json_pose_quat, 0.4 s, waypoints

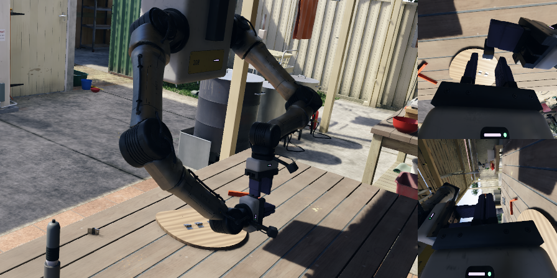R 429 -105 208, 28 96 -1, 11 -5 -99, 1. L 387 -86 244, 11 -5 -99, -28 -96 2, 36. Base. Camera 885 -1315 801, -47 83 -30, 84 53 13
{"right": {"position": [0.429, -0.105, 0.208], "rotation": [0.689, -0.710, 0.057, -0.138], "gripper": 0.001}, "left": {"position": [0.387, -0.086, 0.244], "rotation": [0.017, 0.988, -0.138, 0.059], "gripper": 0.036}, "base": [0.000, 0.000, 0.000]}

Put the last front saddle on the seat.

{"right": {"gripper": 0.000}, "left": {"position": [0.390, -0.088, 0.215], "rotation": [0.019, 0.989, -0.138, 0.059]}}
